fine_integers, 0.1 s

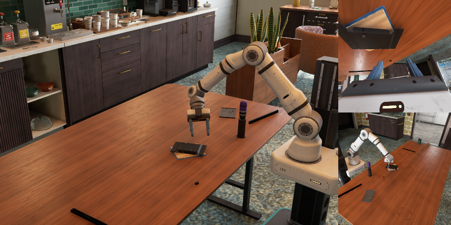R 312 -418 102, 51 54 -67, -68 73 7, 66. Base. Camera 1685 611 930, -69 -62 -39, -67 74 0
31232,-41848,10173,-8225,22026,4552,6579,0,0,0

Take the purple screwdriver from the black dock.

27703,-40716,12636,-8247,24347,3283,6575,0,1,-5
